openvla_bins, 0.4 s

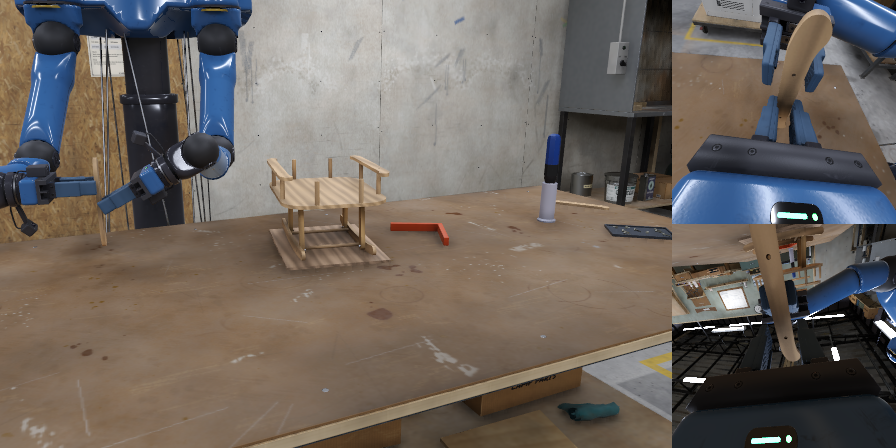R -500 -78 1172, 97 -7 24, -24 -25 94, 38. L -475 -40 1190, -86 51 -8, -24 -25 94, 20. Base. Camera 406, 0 -96 -26

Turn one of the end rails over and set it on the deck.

103 129 121 128 128 128 102 160 114 119 125 129 113 1 128 128 128
